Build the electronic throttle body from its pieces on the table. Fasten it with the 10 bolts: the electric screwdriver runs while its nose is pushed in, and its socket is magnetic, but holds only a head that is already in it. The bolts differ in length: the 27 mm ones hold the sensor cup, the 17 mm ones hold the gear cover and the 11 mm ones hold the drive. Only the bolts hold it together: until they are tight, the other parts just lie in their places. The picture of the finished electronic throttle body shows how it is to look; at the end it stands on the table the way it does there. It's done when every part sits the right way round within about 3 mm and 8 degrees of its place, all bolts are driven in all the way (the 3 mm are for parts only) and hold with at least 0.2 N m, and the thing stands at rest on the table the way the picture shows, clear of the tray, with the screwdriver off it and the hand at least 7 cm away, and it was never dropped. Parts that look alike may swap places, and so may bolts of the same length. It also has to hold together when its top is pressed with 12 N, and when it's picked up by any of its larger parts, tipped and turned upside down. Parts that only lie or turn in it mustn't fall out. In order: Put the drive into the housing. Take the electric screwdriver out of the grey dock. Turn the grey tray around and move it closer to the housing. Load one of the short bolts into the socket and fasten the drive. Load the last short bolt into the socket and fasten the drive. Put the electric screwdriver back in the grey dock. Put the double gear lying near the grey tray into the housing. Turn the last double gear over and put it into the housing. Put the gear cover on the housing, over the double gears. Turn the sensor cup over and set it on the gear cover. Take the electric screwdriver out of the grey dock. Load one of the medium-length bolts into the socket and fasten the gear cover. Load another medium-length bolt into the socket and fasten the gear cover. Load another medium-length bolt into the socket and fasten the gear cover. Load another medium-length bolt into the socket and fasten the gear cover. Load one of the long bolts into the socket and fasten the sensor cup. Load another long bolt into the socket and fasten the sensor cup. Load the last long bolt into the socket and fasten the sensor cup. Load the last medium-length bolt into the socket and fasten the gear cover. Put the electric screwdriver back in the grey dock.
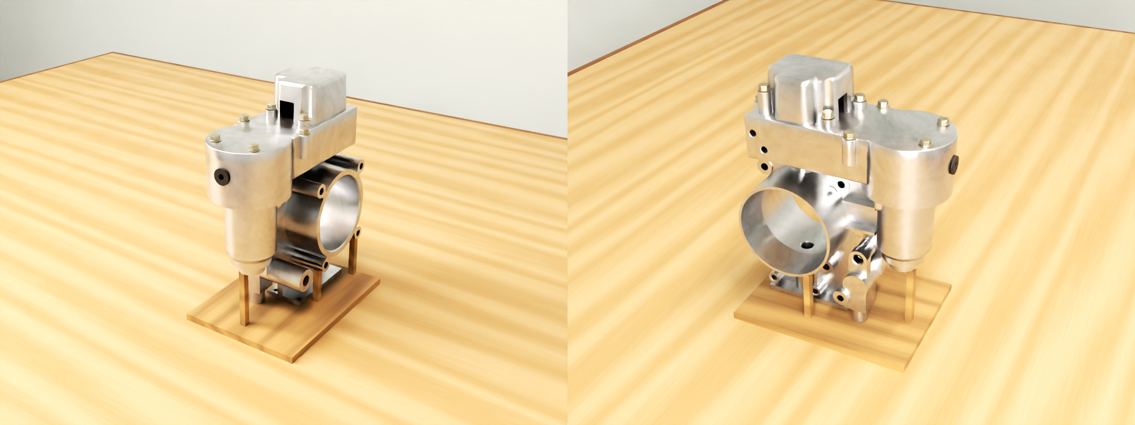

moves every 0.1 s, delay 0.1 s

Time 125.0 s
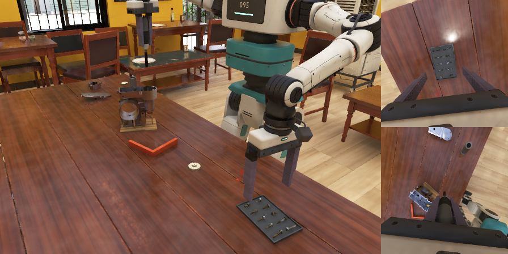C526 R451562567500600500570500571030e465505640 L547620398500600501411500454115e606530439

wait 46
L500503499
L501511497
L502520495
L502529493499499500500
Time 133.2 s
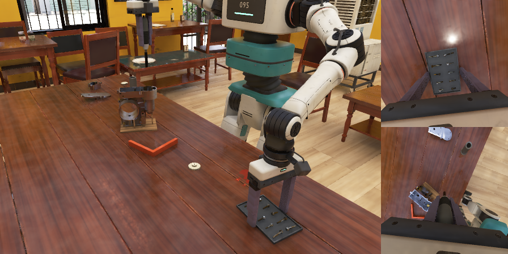C526 R451562567500600500570500571030e465505640 L549638394500600500412500453096e599539441

L499500499500500500490
L499500499500500500490
hold
hold
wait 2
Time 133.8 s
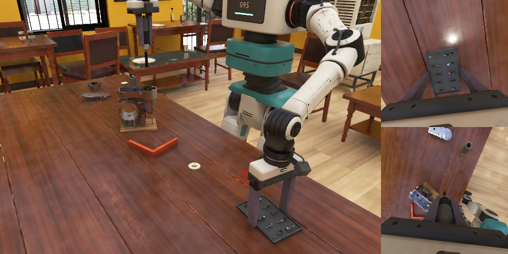C526 R451562568500600500570500571030e465505640 L549638394501600500412501453096e598540441

hold
hold
hold
hold
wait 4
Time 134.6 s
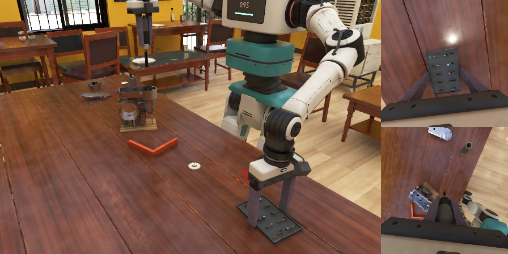C526 R451562568500600500570500571030e465505640 L549638394501600500412501453096e598540441

hold
hold
hold
hold
hold
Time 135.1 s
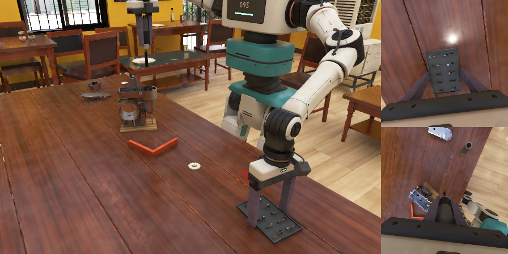C526 R451562568500600500570500571030e465505640 L549638394501600500412501453096e598540441

hold
hold
hold
hold
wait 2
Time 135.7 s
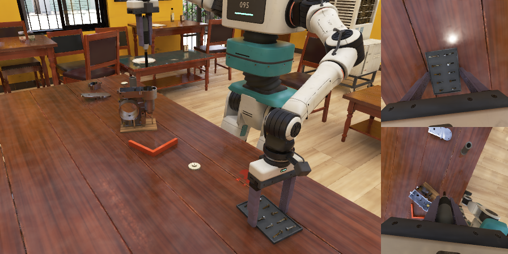C526 R451562568500600500570500571030e465505640 L549638394501600500412501453096e598540441

hold
hold
hold
hold
hold
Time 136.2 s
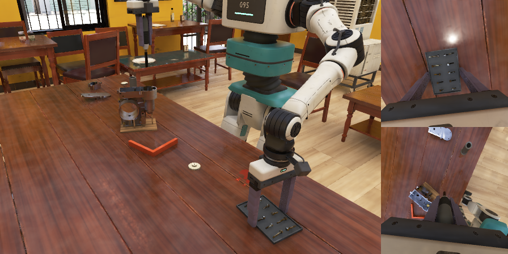C526 R451562568500600500570500571030e465505640 L549638394501600500412501453096e598540441

hold
hold
hold
hold
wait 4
